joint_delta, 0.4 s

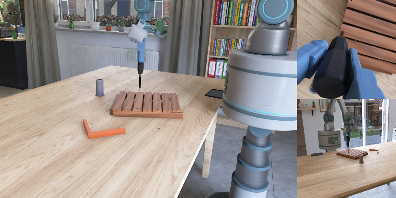R joints -4 39 107 1 32 -20, 572 41 205, 4 2 -100, -38 92 1, 29. Torso joints 285. Base. Camera 65 1122 405, 37 -87 -32, -92 -40 3

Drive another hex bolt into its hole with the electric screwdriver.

R500504502496494504471 B500500500
